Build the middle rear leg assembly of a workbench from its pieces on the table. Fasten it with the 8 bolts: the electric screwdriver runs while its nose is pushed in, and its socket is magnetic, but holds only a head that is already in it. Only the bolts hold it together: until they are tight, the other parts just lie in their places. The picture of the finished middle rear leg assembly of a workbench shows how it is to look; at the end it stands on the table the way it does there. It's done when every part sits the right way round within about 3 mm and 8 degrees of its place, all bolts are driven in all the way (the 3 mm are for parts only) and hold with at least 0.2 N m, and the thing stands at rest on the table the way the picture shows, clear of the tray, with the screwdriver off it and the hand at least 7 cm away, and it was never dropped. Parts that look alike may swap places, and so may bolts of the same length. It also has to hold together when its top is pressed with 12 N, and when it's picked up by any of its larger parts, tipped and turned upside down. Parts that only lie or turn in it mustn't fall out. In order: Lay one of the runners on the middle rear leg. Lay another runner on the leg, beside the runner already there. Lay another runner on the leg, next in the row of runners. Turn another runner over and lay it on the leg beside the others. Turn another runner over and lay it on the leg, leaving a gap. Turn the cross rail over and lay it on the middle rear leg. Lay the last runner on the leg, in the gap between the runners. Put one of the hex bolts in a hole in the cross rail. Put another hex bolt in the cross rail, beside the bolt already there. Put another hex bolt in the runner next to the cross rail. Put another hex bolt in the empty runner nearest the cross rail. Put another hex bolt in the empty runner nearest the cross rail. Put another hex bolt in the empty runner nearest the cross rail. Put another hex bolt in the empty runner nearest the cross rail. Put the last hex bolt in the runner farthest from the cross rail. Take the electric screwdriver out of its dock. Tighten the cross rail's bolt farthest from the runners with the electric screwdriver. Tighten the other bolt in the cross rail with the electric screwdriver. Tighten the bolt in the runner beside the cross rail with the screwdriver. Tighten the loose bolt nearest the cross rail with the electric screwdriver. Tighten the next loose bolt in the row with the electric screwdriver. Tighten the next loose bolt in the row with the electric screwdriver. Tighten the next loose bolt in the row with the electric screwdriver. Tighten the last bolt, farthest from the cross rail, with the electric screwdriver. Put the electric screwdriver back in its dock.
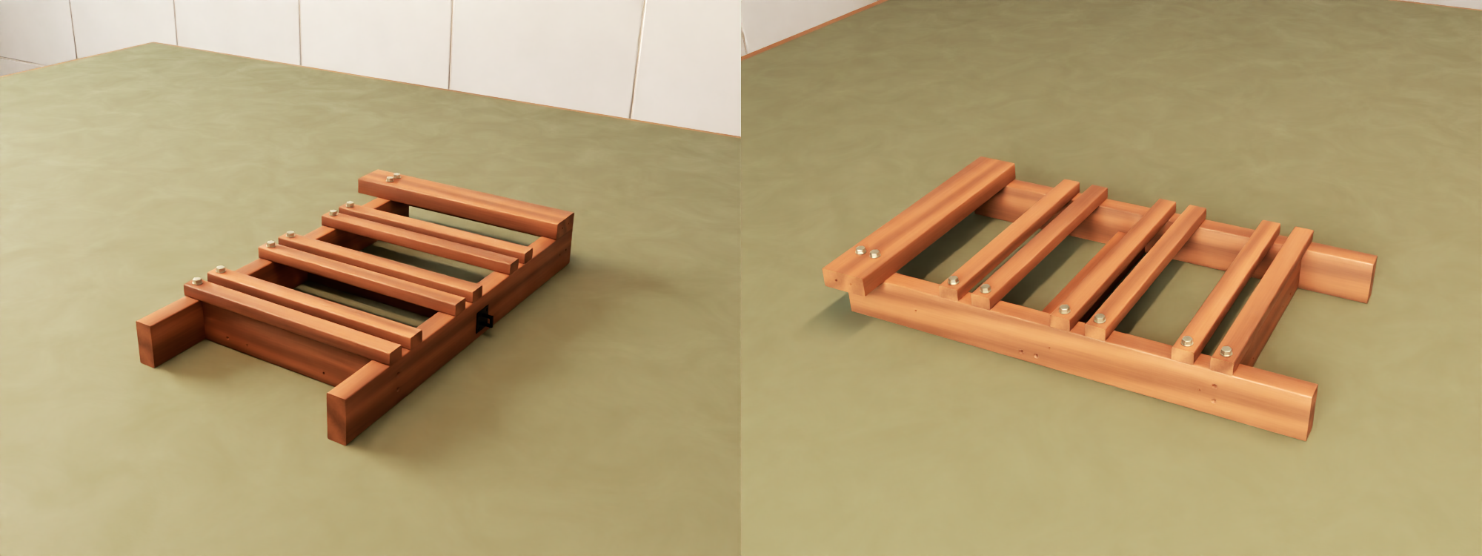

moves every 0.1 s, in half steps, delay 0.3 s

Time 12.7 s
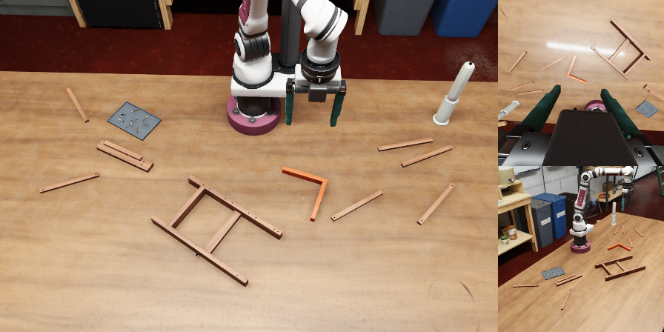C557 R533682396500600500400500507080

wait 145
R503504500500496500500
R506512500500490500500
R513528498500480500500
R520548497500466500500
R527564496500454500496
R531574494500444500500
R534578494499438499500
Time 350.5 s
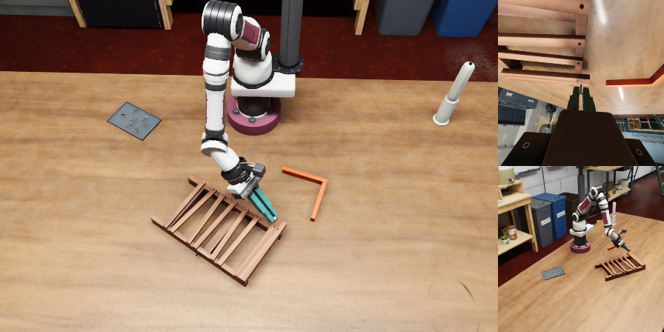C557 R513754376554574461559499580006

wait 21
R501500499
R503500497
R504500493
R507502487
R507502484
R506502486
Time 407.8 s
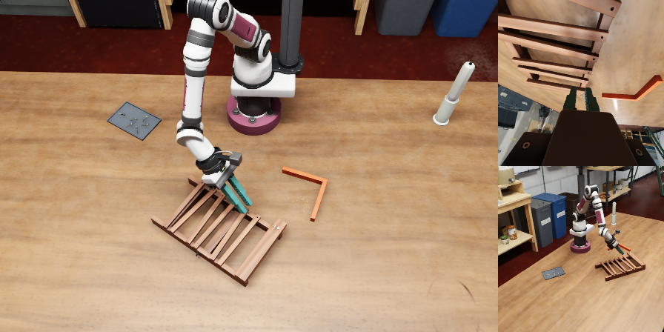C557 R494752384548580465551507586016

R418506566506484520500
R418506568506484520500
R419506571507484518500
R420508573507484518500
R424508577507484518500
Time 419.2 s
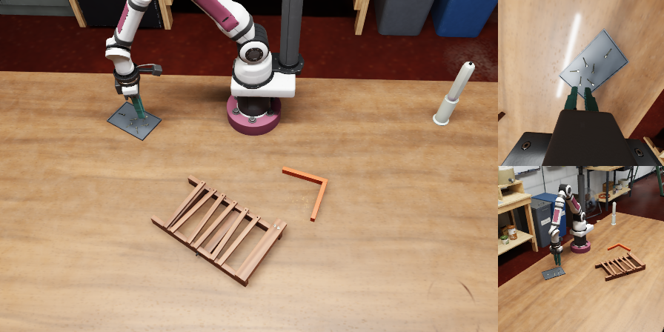C557 R418759468501600500487500599013

R506530500500498500500
R503522500
R500514500
R500508497
R501506499
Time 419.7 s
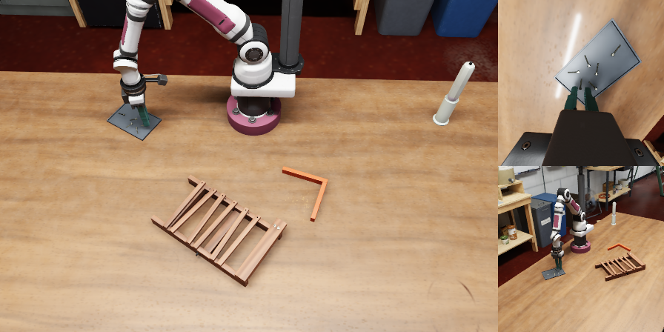C557 R419768469501600500486500599013

hold
hold
hold
hold
hold
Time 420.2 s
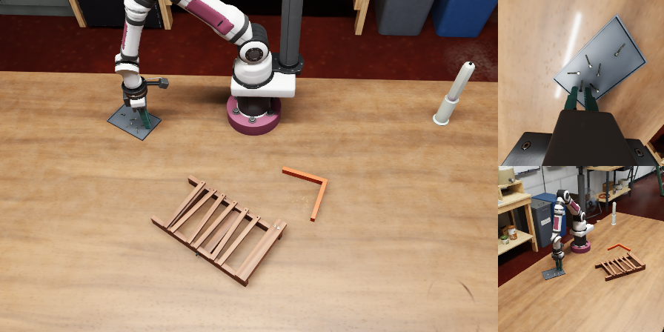C557 R420771468501600500485500599013

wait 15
R500500500500500500495
hold
hold
R500500500500500500497
hold
hold
hold
hold
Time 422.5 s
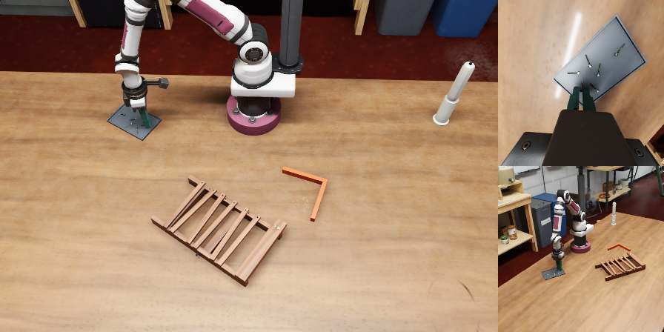C557 R420771468501600500485500599007

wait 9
R500498500
R500492500
R500484497
R499472490500504500500
R497466480500510500500
R495468462500522500500
R492476442500534500500
R490488422500544500500
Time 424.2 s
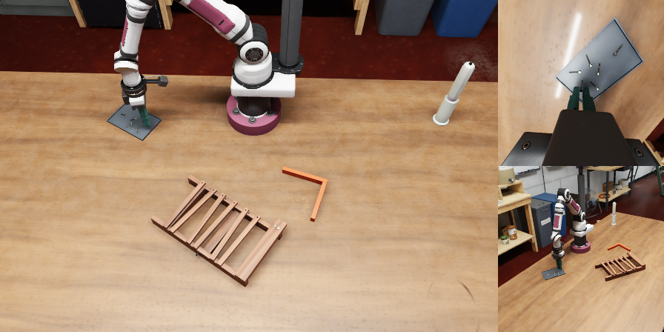C557 R420767467500600500487500599006

R485496407499550499500
R485500401497552500500
R485502401497554500500
R485502401497556500500
R485500401497554500500
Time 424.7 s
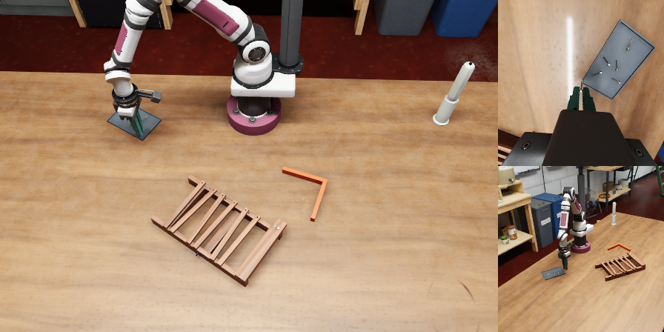C557 R417762450501600501519499598006

R485500401497554500500
R485502404499554501500
R487506408499552501500
R487512417496546501500
R490522434496536501500
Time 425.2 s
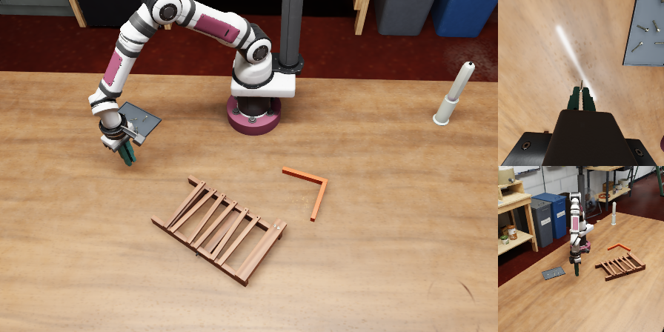C557 R413762424501600501564499577006

R493528453497524500500
R496532476497512500500
R497530492
R497524497499502501500
R499514499
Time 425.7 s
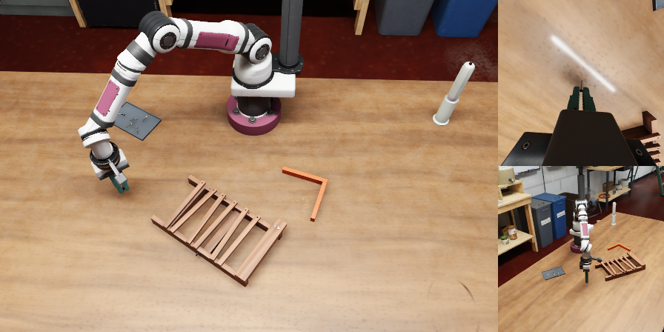C557 R410766405501600501588499548006

R500508500
R500506500
hold
R500500500500500500507
hold
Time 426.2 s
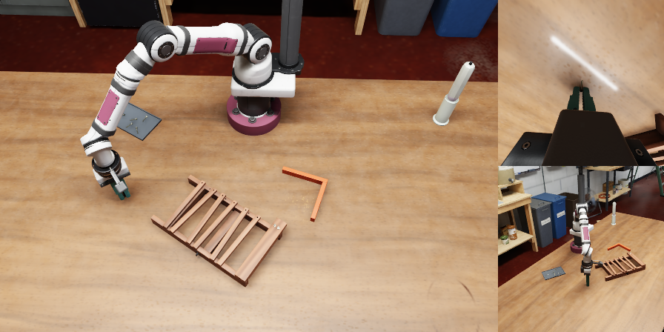C557 R409771404501600500589500546006

hold
hold
hold
hold
hold
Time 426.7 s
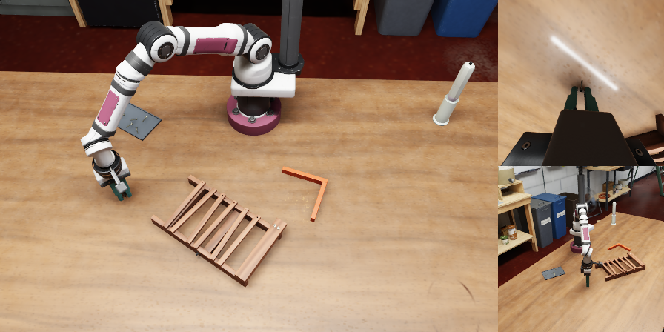C557 R409772404501600500589500546013

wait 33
R500500500501500501500
R500498500503500503500
R499496501510500507500
R499498501518500510500
R499500501527500513500
R499500504534500517500
R497500506537500520500
R496498504537500520500
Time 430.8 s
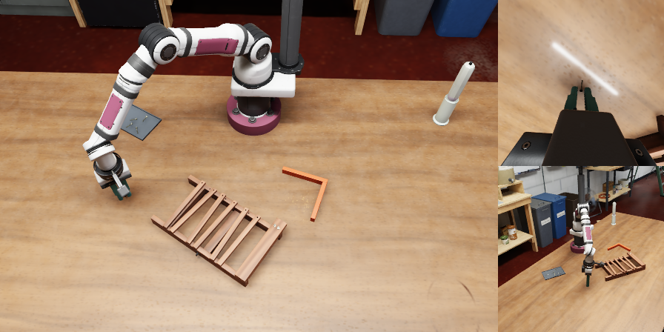C557 R409771404496600507589500546013

R497496503537500520500
R499496501537500520500
R500498503533500518500
R500500503528500514500
R500500500521500510500
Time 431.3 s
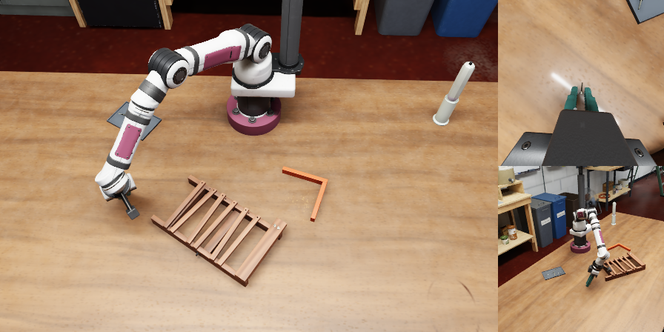C557 R408771405480590539589500546013

R500500500514498508500
R500502500509498506500
R500502500
hold
hold
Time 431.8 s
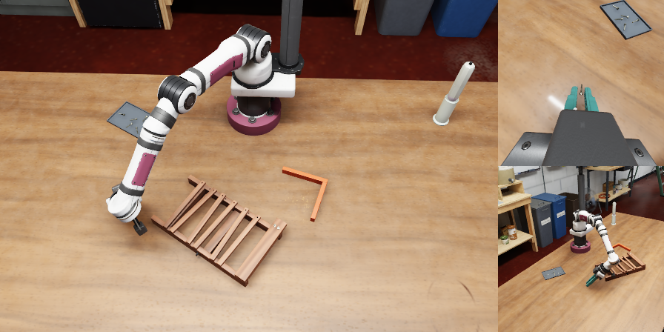C557 R408771406471577557589500546013

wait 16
R500500500500500500495
hold
hold
R500500500500500500497
hold
